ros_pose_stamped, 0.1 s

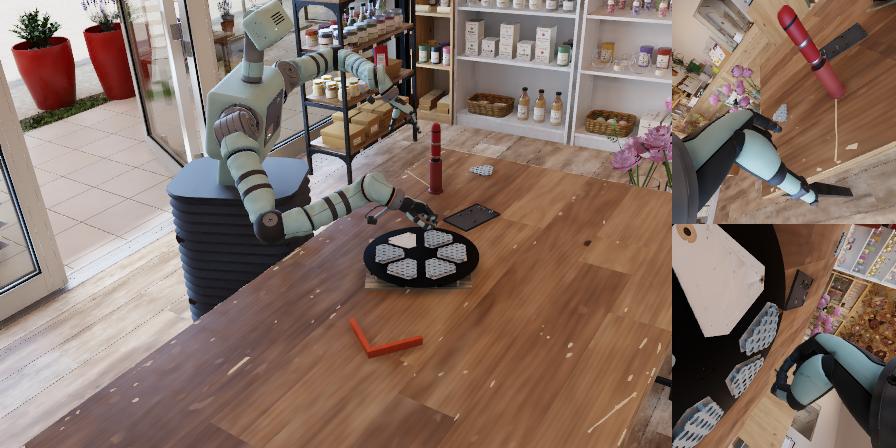R 632 -310 90, 70 -53 -49, 53 83 -15, 0, tips 15 34 90, 16 45 91, 5 37 57. L 498 259 148, 0 1 -100, -98 17 0, 61, tips 13 11 103, 13 -89 104, 5 -37 62. Base. Camera 737 -1938 1007, -20 85 -48, 98 19 -7
right_pose: {position: {x: 0.6324, y: -0.3102, z: 0.0900}, orientation: {x: 0.204, y: 0.838, z: -0.203, w: 0.465}}
right_gripper: {position: 0.0000}
right_thumb: {thumb_x: 0.0153, thumb_y: 0.0342, thumb_z: 0.0896}
right_index: {index_x: 0.0158, index_y: 0.0450, index_z: 0.0907}
right_middle: {middle_x: 0.0054, middle_y: 0.0370, middle_z: 0.0565}
left_pose: {position: {x: 0.4985, y: 0.2590, z: 0.1479}, orientation: {x: -0.642, y: 0.766, z: 0.003, w: 0.006}}
left_gripper: {position: 0.0606}
left_thumb: {thumb_x: 0.0128, thumb_y: 0.0106, thumb_z: 0.1032}
left_index: {index_x: 0.0128, index_y: -0.0886, index_z: 0.1040}
left_middle: {middle_x: 0.0051, middle_y: -0.0365, middle_z: 0.0623}
base: {forward: 0.0000, left: 0.0000, turn_left: 0.000}

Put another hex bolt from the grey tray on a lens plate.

right_pose: {position: {x: 0.6333, y: -0.3093, z: 0.0895}, orientation: {x: 0.203, y: 0.838, z: -0.204, w: 0.464}}
right_gripper: {position: 0.0003}
right_thumb: {thumb_x: 0.0154, thumb_y: 0.0358, thumb_z: 0.0890}
right_index: {index_x: 0.0159, index_y: 0.0435, index_z: 0.0898}
right_middle: {middle_x: 0.0054, middle_y: 0.0371, middle_z: 0.0567}
left_pose: {position: {x: 0.4994, y: 0.2598, z: 0.1468}, orientation: {x: -0.643, y: 0.766, z: 0.003, w: 0.004}}
left_gripper: {position: 0.0607}
left_thumb: {thumb_x: 0.0127, thumb_y: 0.0102, thumb_z: 0.1028}
left_index: {index_x: 0.0129, index_y: -0.0886, index_z: 0.1042}
left_middle: {middle_x: 0.0051, middle_y: -0.0366, middle_z: 0.0619}
base: {forward: -0.0346, left: -0.0279, turn_left: -0.086}
